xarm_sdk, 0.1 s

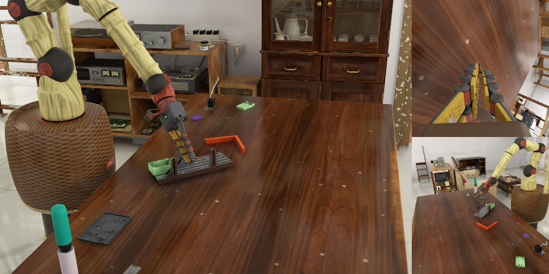R 581 -163 138, 53 -52 -67, 55 -39 74, 6. Base. Camera 1052 -1520 809, -27 88 -39, 96 27 -4
arm.set_servo_cartesian([581.4, -163.0, 137.6, 132.4, 4.6, 49.7])
arm.set_gripper_position(40)
base.move(0.0, 0.0, 0.0)

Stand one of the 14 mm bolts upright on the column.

arm.set_servo_cartesian([566.5, -135.5, 139.2, 127.6, 18.6, 58.8])
arm.set_gripper_position(39)
base.move(-0.1, -0.2, 0.0)
